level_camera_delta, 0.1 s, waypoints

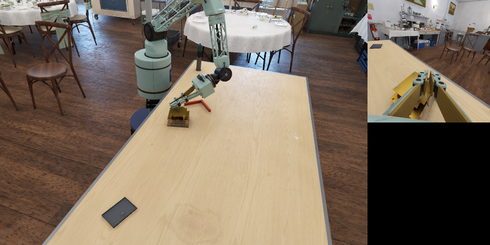R -38 761 1208, -84 43 -33, -37 0 93, 6. Base. Camera 867, 1 59 80, 100 -2 0

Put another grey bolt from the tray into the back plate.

R500502500501500500494 B500499500
